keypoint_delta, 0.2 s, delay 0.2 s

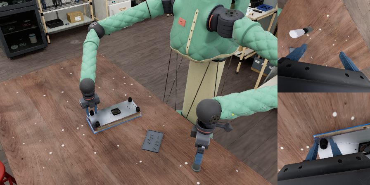R -290 1010 1073, 0 100 0, 87 -1 49, 39. L 243 769 604, 0 100 0, -29 0 -96, 110. Base. Camera 1061, 0 62 78, 100 0 0

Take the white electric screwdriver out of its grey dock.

R501490502499500499500501498 L500500500499500496501500504
